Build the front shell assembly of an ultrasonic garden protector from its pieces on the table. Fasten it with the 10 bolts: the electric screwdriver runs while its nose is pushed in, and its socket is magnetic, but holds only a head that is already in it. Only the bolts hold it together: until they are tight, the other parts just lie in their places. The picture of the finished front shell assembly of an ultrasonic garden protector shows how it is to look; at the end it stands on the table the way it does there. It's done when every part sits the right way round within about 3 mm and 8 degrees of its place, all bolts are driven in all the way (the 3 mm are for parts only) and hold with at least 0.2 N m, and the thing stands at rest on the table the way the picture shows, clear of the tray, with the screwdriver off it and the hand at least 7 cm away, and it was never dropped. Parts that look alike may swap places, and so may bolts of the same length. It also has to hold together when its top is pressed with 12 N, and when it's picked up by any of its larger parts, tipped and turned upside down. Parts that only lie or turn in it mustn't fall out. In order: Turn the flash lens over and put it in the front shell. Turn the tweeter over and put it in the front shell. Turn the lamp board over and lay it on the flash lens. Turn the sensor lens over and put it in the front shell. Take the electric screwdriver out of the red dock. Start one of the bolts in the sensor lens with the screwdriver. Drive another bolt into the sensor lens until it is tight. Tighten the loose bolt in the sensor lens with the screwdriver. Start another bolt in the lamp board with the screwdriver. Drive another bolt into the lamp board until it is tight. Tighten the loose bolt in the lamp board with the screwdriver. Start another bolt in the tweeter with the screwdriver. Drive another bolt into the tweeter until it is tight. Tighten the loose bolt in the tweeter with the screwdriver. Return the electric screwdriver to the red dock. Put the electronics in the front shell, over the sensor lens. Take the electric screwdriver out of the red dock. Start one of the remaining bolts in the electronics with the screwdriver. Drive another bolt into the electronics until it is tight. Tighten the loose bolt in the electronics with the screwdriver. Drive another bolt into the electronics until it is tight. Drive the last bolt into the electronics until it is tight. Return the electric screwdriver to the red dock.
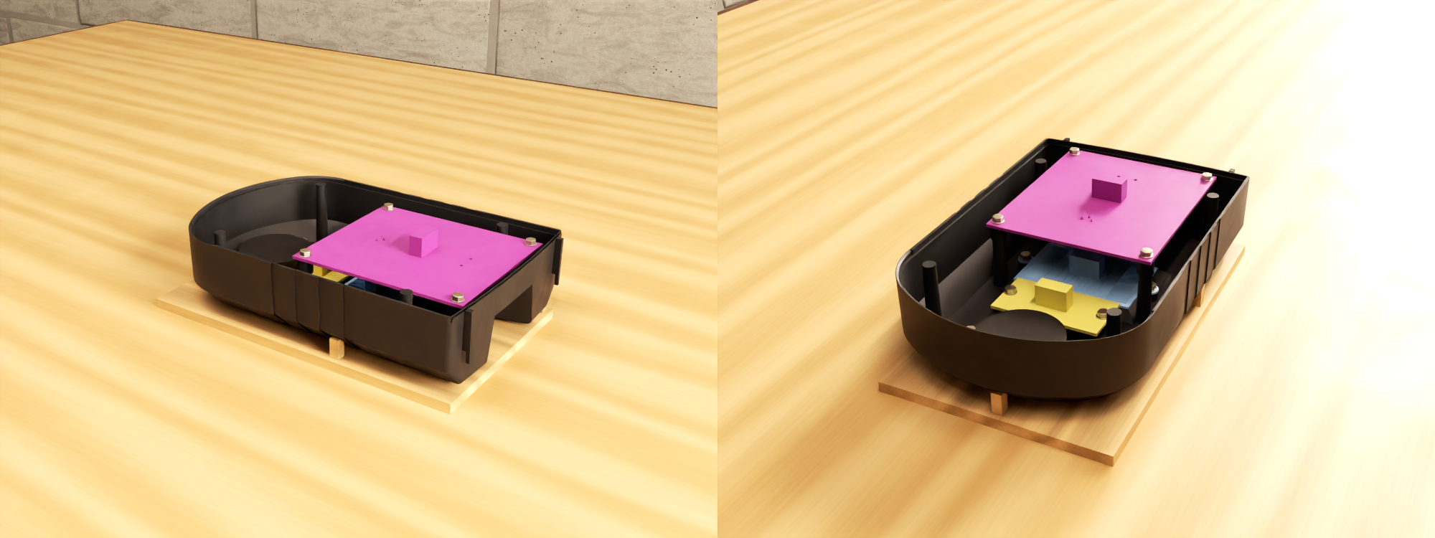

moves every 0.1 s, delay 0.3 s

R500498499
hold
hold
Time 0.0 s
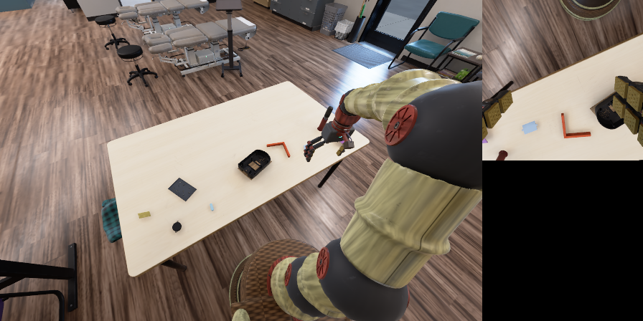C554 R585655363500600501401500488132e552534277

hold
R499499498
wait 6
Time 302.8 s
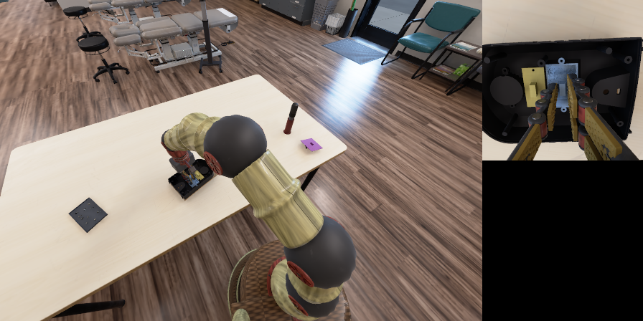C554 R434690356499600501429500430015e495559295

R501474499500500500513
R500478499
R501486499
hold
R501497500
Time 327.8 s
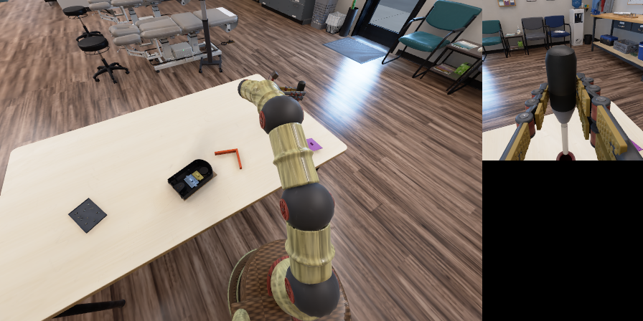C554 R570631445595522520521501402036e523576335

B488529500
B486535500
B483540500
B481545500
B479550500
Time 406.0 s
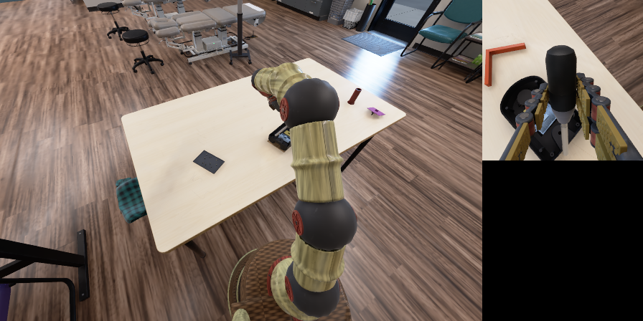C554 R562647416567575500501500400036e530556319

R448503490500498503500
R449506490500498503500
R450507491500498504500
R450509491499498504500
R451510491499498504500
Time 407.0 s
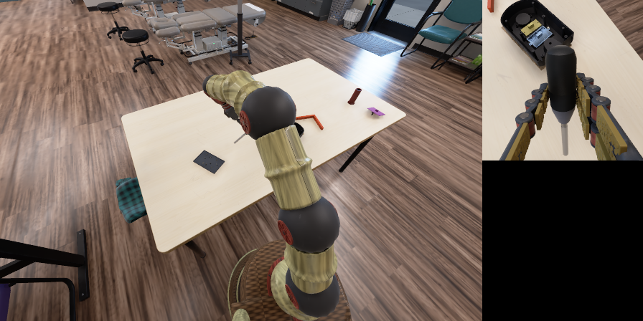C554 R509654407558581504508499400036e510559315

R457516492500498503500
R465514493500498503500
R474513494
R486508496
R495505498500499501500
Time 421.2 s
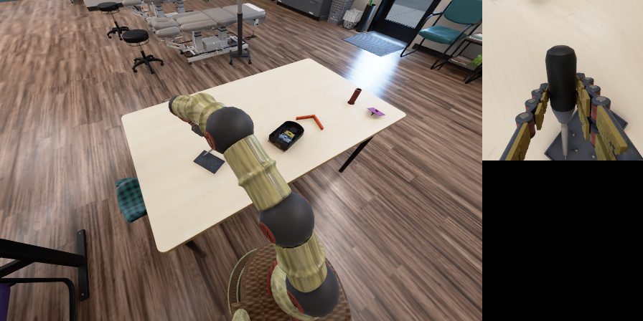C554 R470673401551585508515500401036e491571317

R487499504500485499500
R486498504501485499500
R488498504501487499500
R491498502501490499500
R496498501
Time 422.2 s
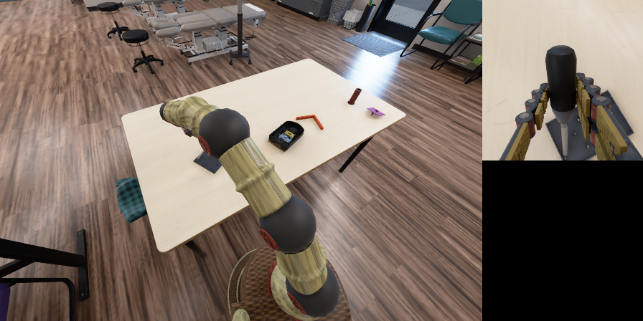C554 R460673406544585527551500414036e489569312

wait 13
R499499500501498499500
R497499500501496499500
R495499500501494499500
R493499501501493499500
R494498501501494499500
R496497500501496499500
R497496498
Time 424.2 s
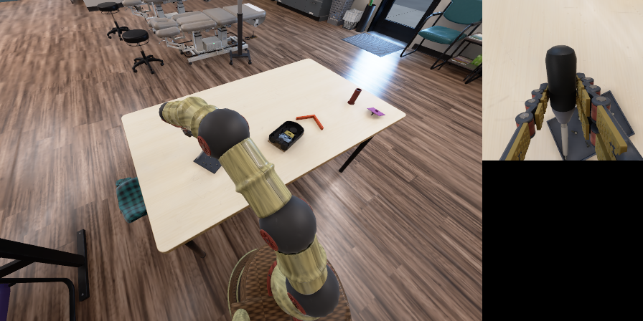C554 R458673406543585529555500417036e489568312

R497496496
R499496496500500500500
hold
R503498500499500503500
R505500502498500504500
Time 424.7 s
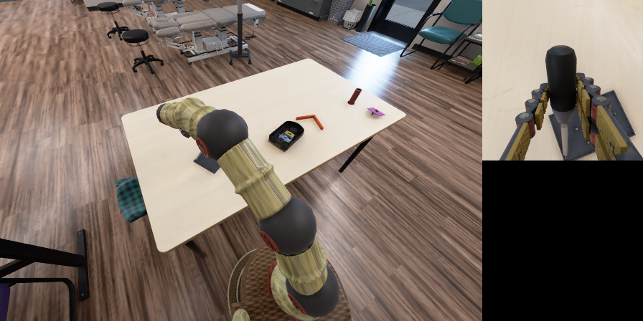C554 R455672406542585532561500421036e488568310

R507502503496500505500
R506504503496500506500
R505505502496500506500
R506505502496500506500
R506504502495500506500
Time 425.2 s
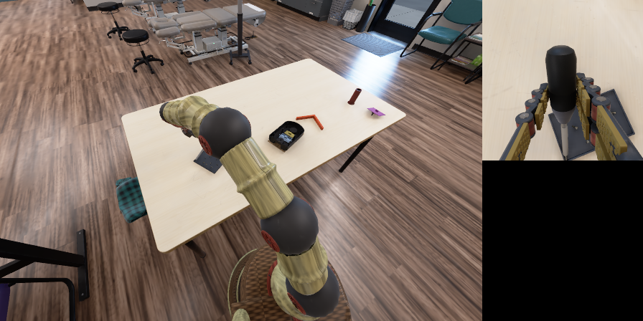C554 R457673406538588529561500421036e490567311

R506504503495500506500
R506504503496500506500
R506504502496500506500
R507504502496500506500
R506504502496500505500
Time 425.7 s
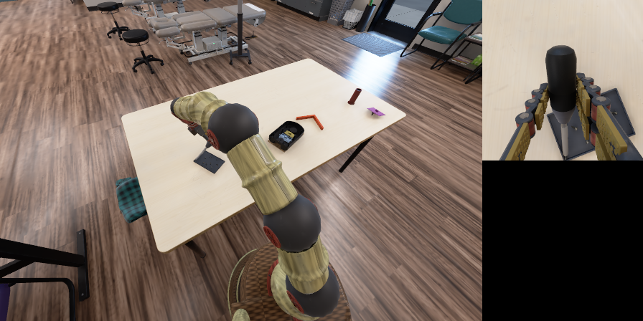C554 R459677408529593522561500420036e494567314

R506504502496500505500
R506504502496500506500
R506504502496500506500
R506504503496500506500
R504503502497500505500
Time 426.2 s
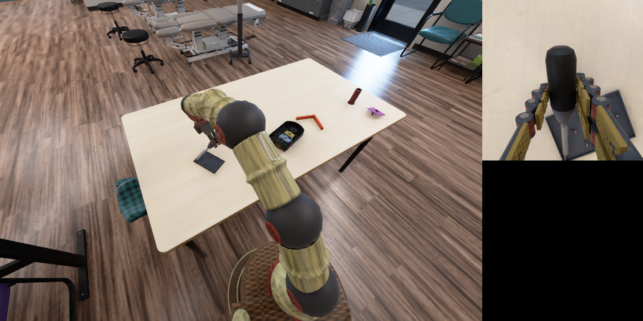C554 R461681409520597515561500420036e498568317

R503503501498500503500
R502502499
hold
R502499499
hold
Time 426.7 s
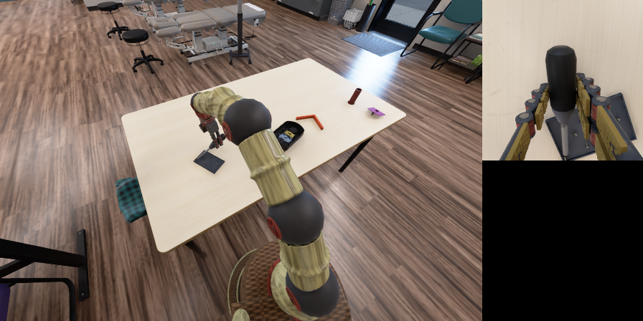C554 R463684410511599509560500420036e501569320

hold
R501498499
hold
hold
hold
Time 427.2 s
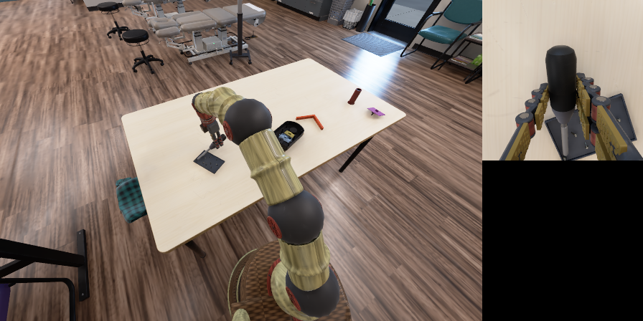C554 R463685411510599508561500420036e501569321

hold
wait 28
R500498499
R499498499
R497499499
R497499499
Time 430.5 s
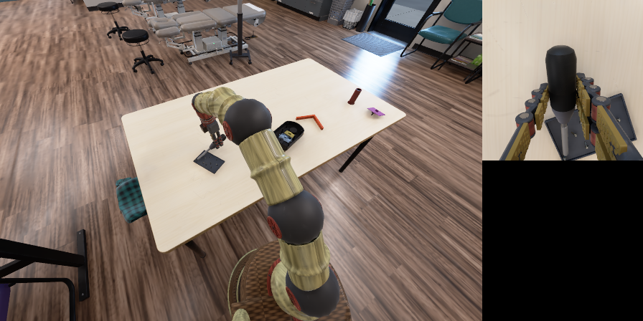C554 R463685411510599508561500420036e501569321

R497499498
R498498498
R498499497
R499499497
R498499496
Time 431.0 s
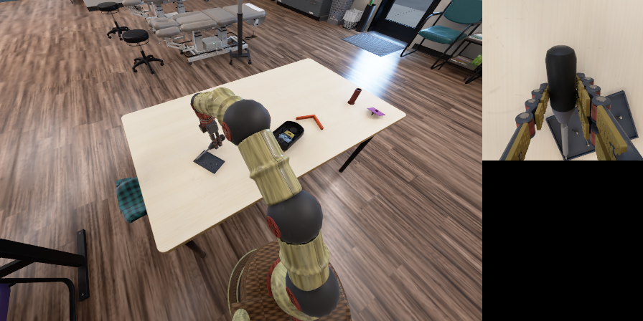C554 R462685410510599507561500420036e501570321

R498499497
R497500496
hold
hold
R499499498
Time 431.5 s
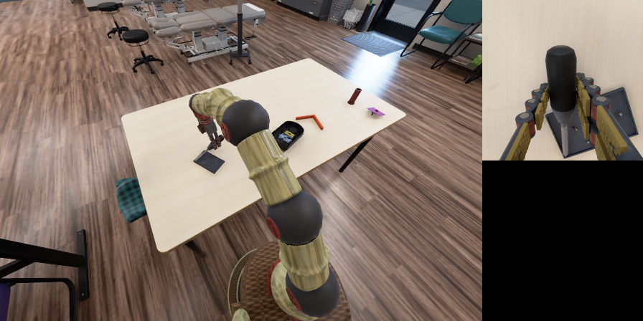C554 R460685409510599508561500421036e500570321

R501497499
R504494501
R506490501
R506484502
R505481502
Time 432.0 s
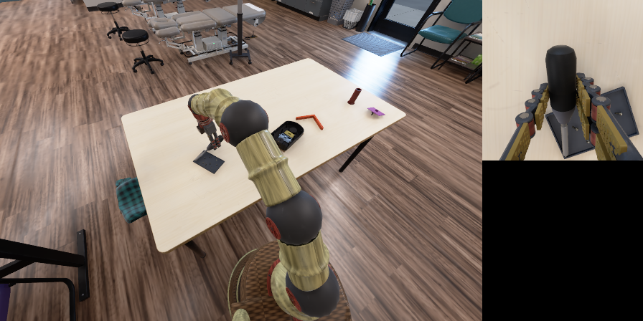C554 R460685409511599508561500421036e499570320

R504483501
R502489500
hold
hold
hold
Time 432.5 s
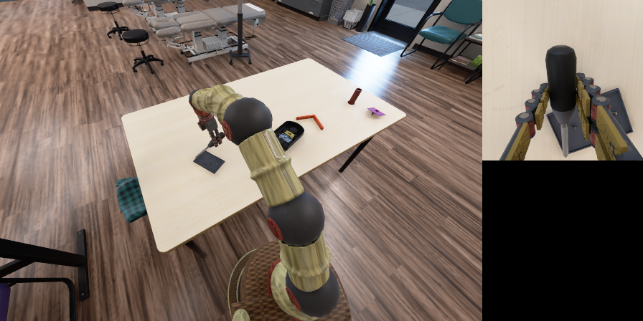C554 R462680410511599508561500420036e501567319

hold
hold
hold
hold
hold
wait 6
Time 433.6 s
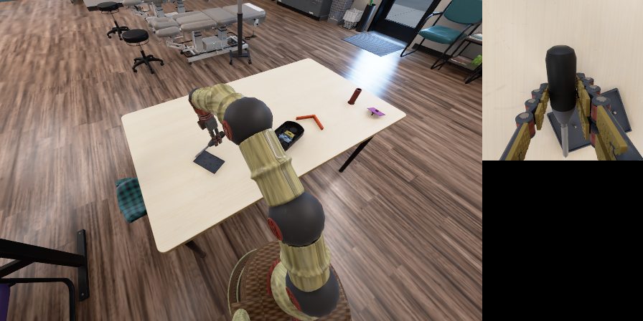C554 R462679410511599508561500420036e501567319

hold
hold
hold
hold
hold
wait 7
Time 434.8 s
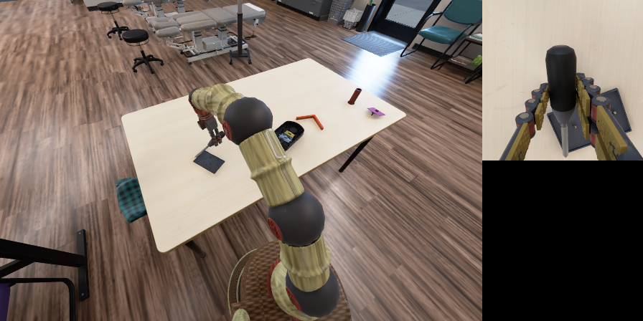C554 R462679410511599508561500420036e501567319

hold
hold
hold
hold
hold
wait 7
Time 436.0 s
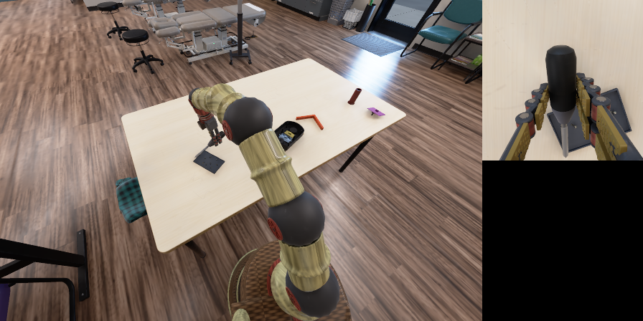C554 R462679410511599508561500420036e501567319

hold
hold
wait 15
R504495500500501499500
R508492501500501498500
R516486503501502495500
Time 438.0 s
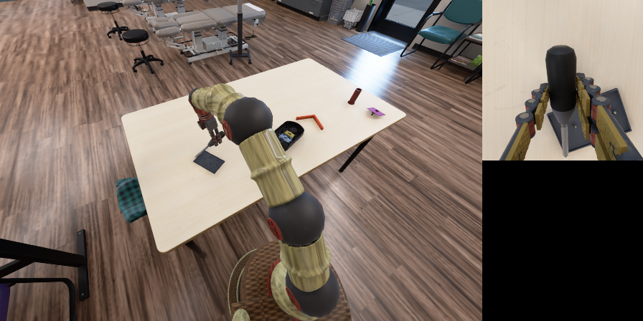C554 R462679410511599508561500420036e501567319

R524481504502503492500
R532475507504505488500
R538472509504506486500
R542469510505506484500
R546469511505506483500
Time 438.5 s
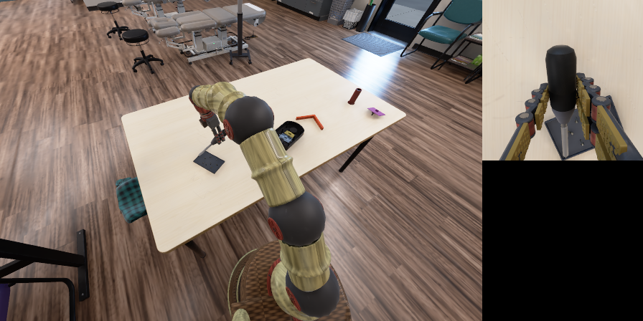C554 R468675412518598509558497419036e502566319

R547469511506507482500
R548470512507507481500
R549472512507507481500
R551474512508506481500
R553477512509506480500
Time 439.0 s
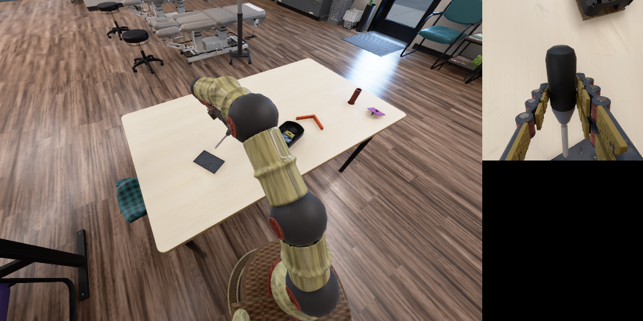C554 R489661417544589514548490413036e504564319

R554480513509506479500
R554483513510506479500
R555486514510505479500
R554488513511504479500
R554490513511504480500
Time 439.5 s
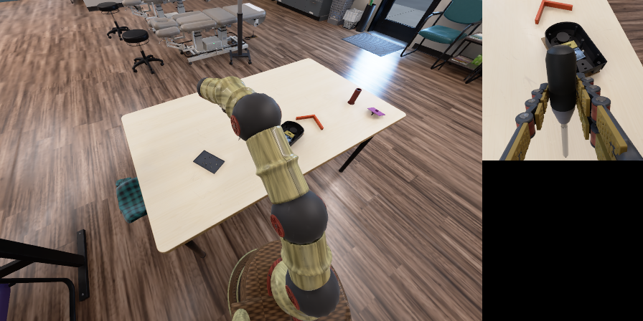C554 R514650424572567519534489407036e506566322

R550492512510504481500
R546495511509503482500
R535497508507502486500
R525498505505501491500
R513497502503500495500
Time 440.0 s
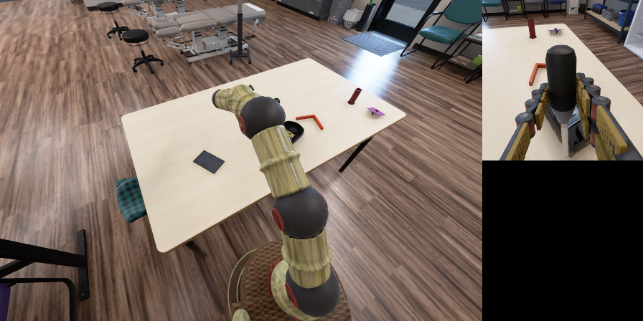C554 R541644431591535521524496403036e510573328

hold
hold
hold
hold
hold
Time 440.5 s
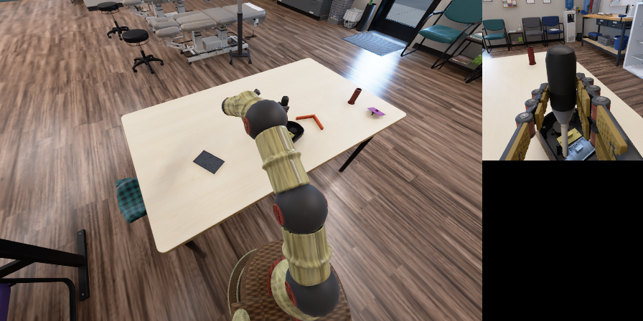C554 R551644434596520522522500402036e513578332

hold
hold
hold
hold
hold
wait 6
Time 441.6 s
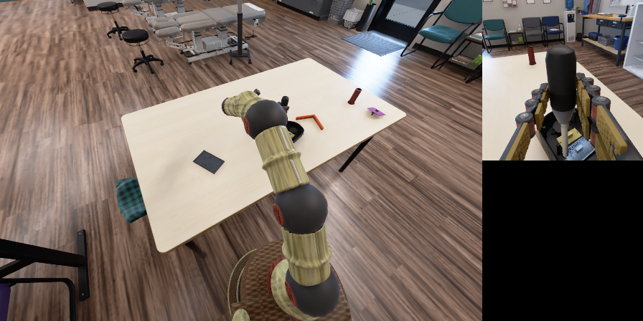C554 R551644434596520522522500402036e513578332

hold
hold
hold
hold
hold
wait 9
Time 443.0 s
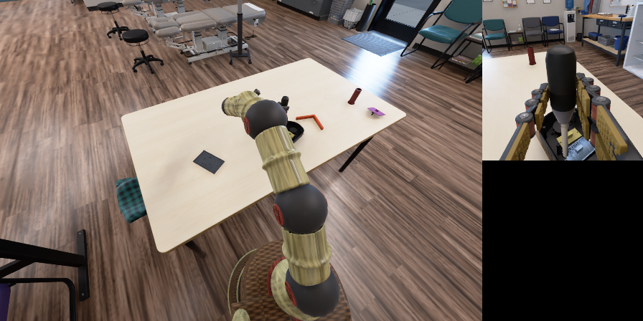C554 R551644434596520522522500402036e513578332

hold
hold
hold
hold
hold
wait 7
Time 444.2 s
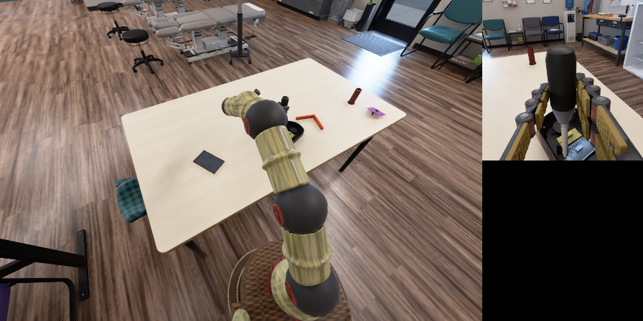C554 R551644434596520522522500402036e513578332

hold
hold
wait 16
R502498498
R504498497
R507498495
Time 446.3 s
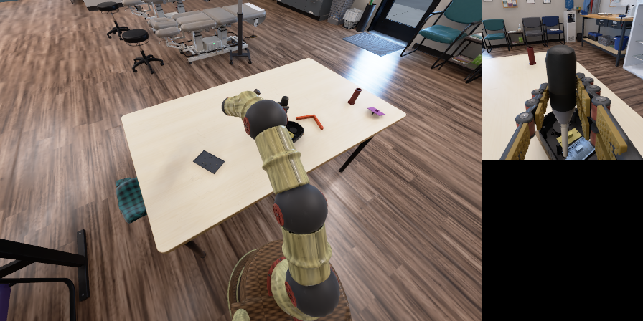C554 R551644434596520522522500402036e513578332

R512498492
R515498489
R517497488
R517498488
R515502490
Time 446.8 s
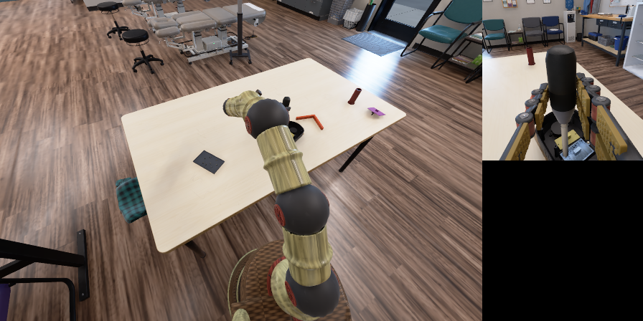C554 R554644432596520522522500402036e514576331

R511506492
R505512495
R502515498
R500515499
R501513499
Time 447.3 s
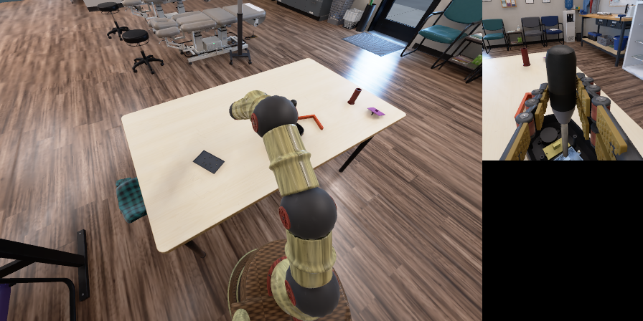C554 R561646428596520522522500403036e518573329

R501509499
R501506499
R501502500
R502500500
R503498501
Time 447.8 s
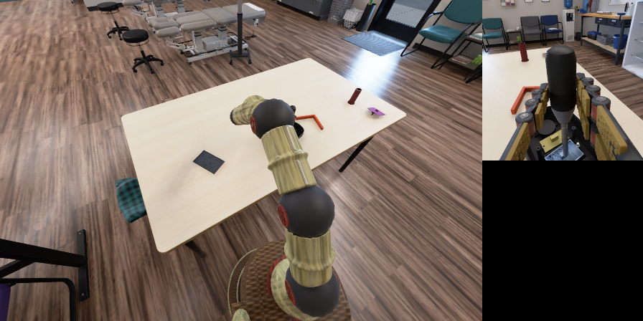C554 R561653427596520522522500402036e517576331

hold
R502498500
hold
R501495499
R501492499
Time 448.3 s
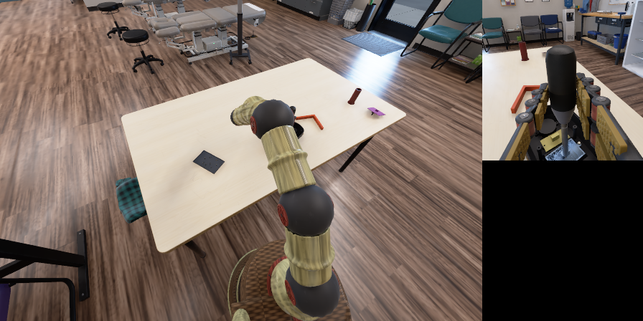C554 R561654428596520522522500402036e517577332

R501491499
R501492499
R501494499
hold
hold
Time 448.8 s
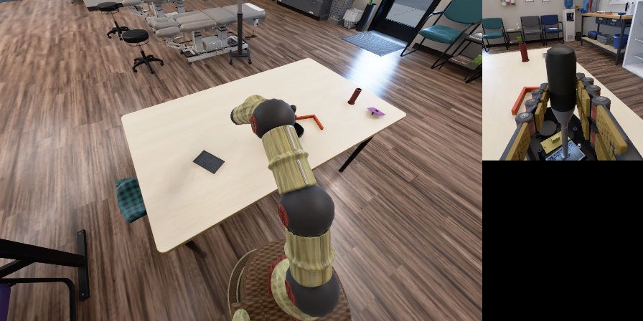C554 R562653428596520522522500402036e517576331

hold
hold
hold
hold
hold
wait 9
